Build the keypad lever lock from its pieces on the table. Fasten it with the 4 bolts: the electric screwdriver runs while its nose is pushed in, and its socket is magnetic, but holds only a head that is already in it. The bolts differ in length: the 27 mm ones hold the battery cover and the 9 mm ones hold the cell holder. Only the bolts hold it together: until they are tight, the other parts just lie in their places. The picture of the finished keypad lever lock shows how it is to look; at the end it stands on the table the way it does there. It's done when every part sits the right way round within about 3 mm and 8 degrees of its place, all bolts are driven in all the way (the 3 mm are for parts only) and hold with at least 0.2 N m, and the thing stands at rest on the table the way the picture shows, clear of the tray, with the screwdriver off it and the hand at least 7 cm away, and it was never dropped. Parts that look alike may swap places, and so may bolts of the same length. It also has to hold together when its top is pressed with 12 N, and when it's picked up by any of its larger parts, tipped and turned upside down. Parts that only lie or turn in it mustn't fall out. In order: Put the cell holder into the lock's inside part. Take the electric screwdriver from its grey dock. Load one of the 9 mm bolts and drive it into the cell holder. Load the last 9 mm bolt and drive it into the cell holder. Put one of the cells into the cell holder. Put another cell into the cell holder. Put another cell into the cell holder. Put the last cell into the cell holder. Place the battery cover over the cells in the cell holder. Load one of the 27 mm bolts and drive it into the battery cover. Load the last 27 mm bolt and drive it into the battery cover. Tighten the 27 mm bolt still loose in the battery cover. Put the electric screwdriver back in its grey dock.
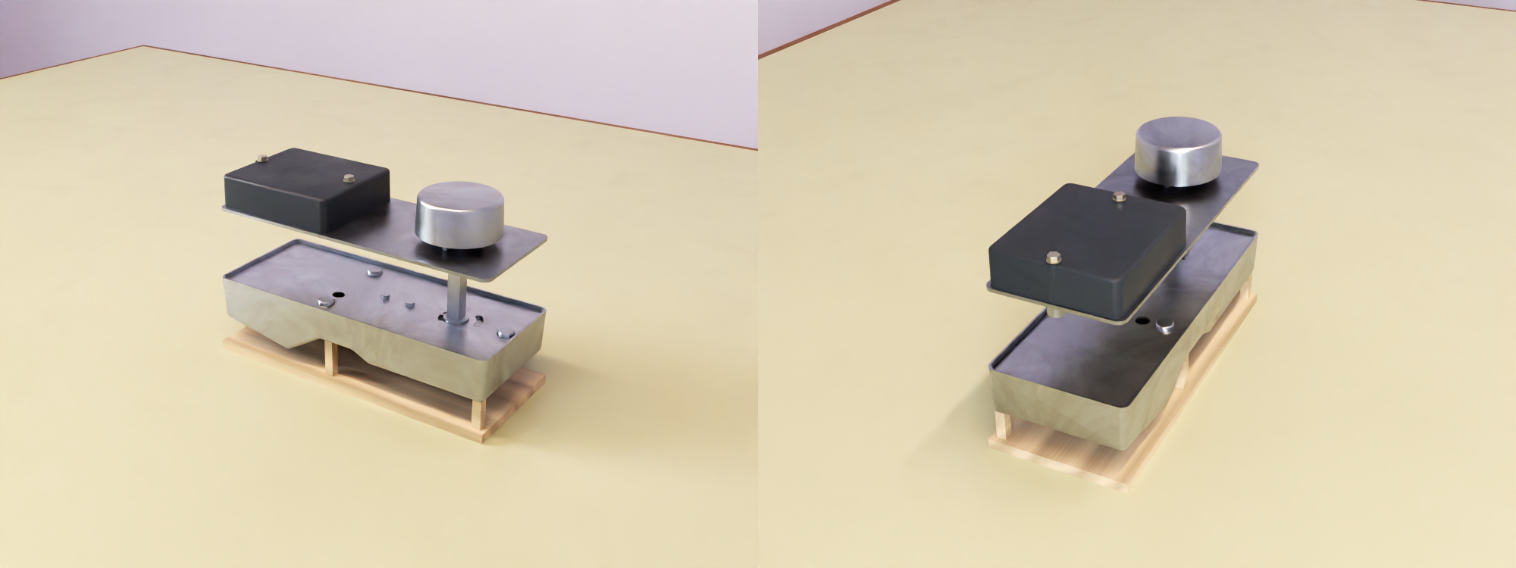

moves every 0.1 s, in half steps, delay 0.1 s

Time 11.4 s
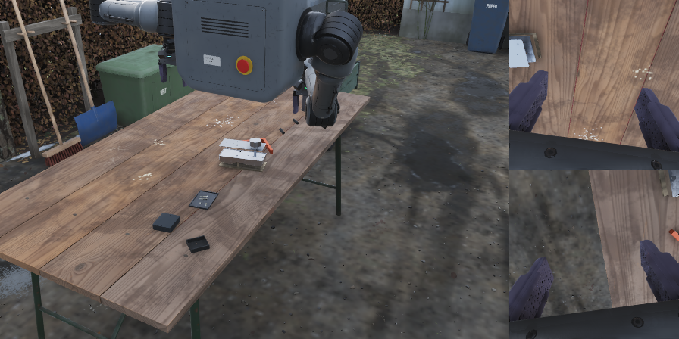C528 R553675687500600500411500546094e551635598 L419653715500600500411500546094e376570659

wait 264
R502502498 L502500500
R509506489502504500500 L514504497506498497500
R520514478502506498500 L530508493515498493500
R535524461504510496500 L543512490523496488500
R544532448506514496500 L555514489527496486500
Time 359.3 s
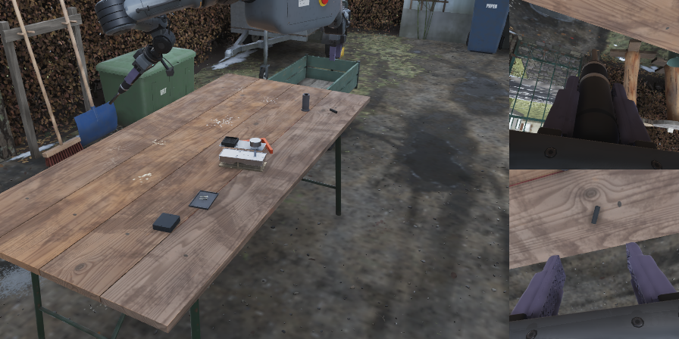C528 R605668859500600500551500586067e586604772 L383639682433571521471500404033e400565601

R500556500e500558500 L500554500e500558500
R500564500e500566502 L498560500e498564502
R500566500e502574504 L498564498e496568502
R500564500e506580503 L500562498e496570502
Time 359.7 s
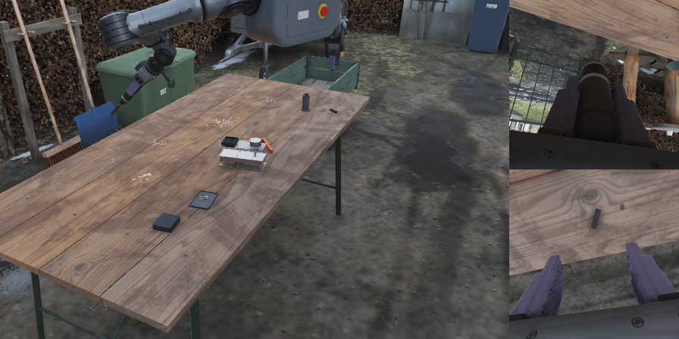C528 R605680859500600501551500586067e585615771 L383652682432571520471500404033e400577601

R500560500e508582505 L500558498e492568503
R498554502e509582507 L498552498e490562505
R498544504e511576509 L498542498e489554507
R498532504e511566509 L498530498e489544507
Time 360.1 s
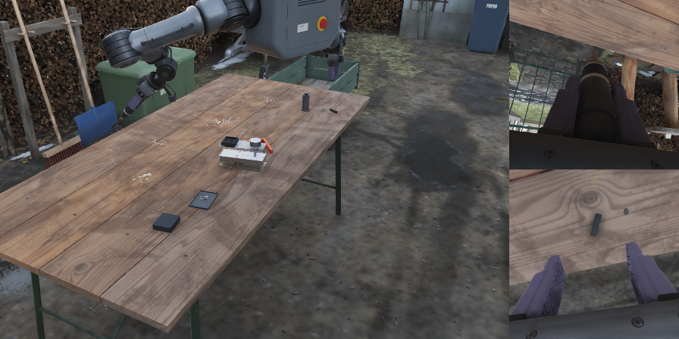C528 R605694859500600501551499586067e585626771 L383665682432571519472499404033e401589600

R500518502e511550509 L500516498e489530507
Re511532507 Le491516507
R500500502498500500500 L498498500
hold
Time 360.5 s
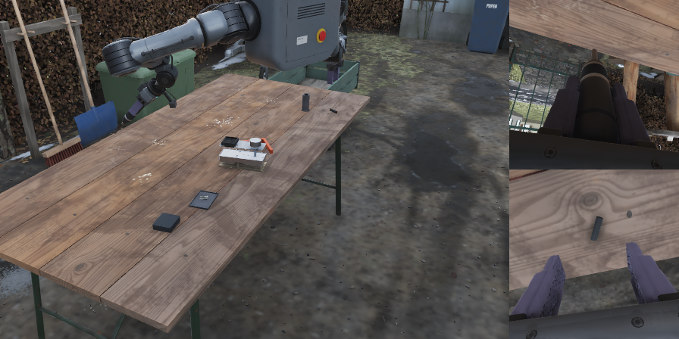C528 R605698859500600500551500586067e586634771 L383670682433571521471500404033e400595600

hold
R500502498
hold
R500504500 L500502500
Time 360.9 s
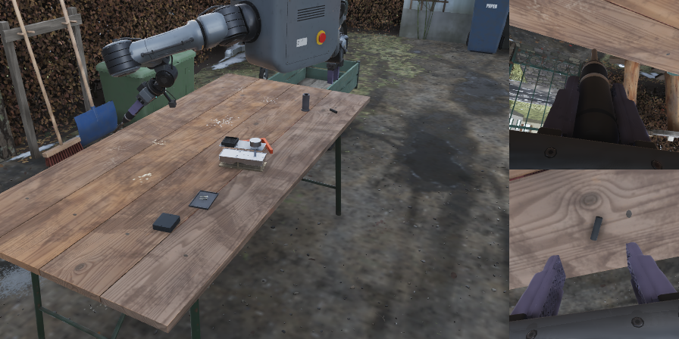C528 R605698859500600500551500586067e586634772 L383669682433571521471500404033e400595601

R498516500e498516498 L500512500e500516502
R498528500e498534498 L500528500e500532502
R500542498e498546498 L500540498e500544502
R502550500e500552500 L498548498e500552500
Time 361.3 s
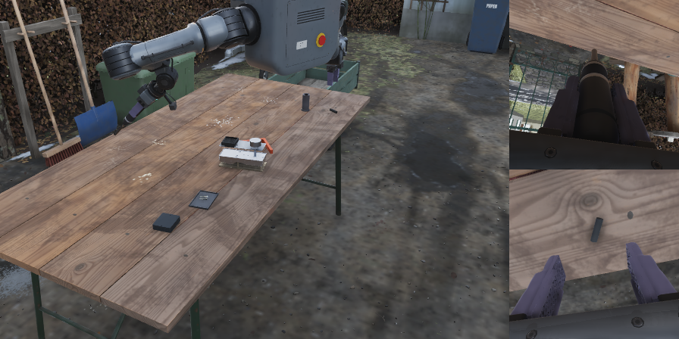C528 R605703859500600500551500586067e586640772 L383674682433571521471500404033e400601601

R498558500e500560500 L498556500e500560500
R498564500e502568502 L500562500e498566502
R500566502e504574502 L500564500e496568502
R500564502e506580503 L500562500e494570503
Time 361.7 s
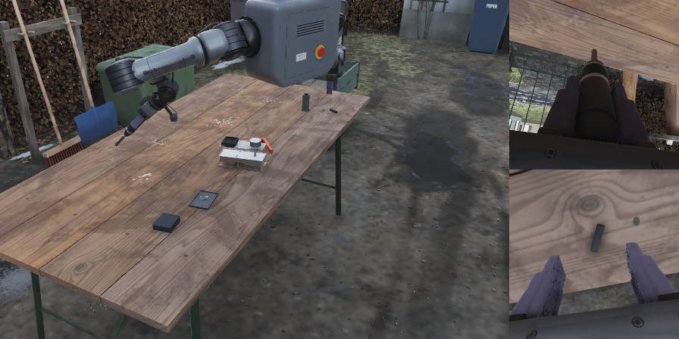C528 R605714859500600500551500586067e585648771 L383686682432571520471500404033e400611600

R498560502e508584505 L500558498e492568505
R498554502e510582505 L498550498e490560505
R500542502e511576507 L498538498e488552505
R500530502e513564507 L498526498e488540505
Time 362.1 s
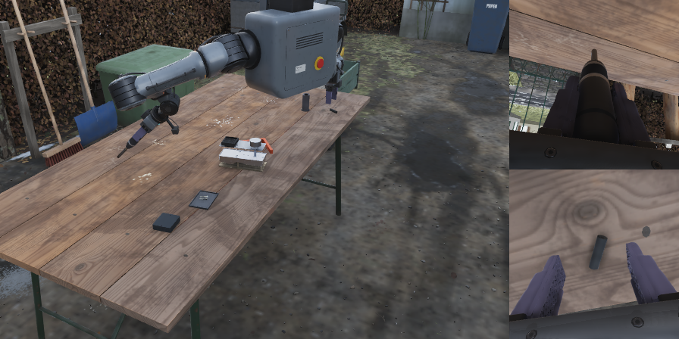C528 R605727859500600501551499586067e585659771 L383699682432571519472499404033e401623600

R500514502e511548507 L498514498e489524507
Re509528507 L498504498e491512507
hold
hold
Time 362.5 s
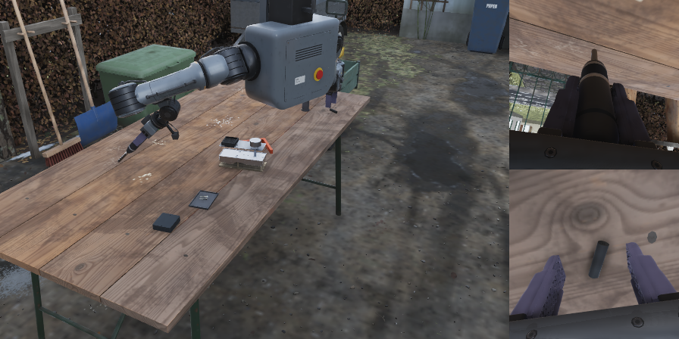C528 R605731859500600500551500586067e586668772 L383702682433571521471500404033e400628601

hold
hold
hold
hold
